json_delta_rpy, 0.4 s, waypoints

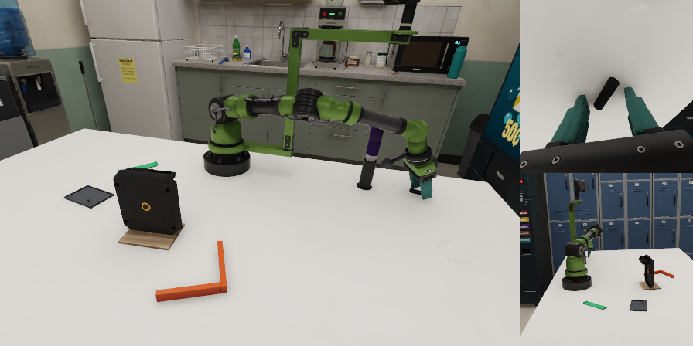R -3 656 19, -20 35 -92, -94 -33 7, 50. Camera 877 353 468, -86 -22 -47, -26 96 3

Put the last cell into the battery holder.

{"arm": {"position": {"x": -0.2, "y": -0.1, "z": 0.1}, "grip": 0.44}}
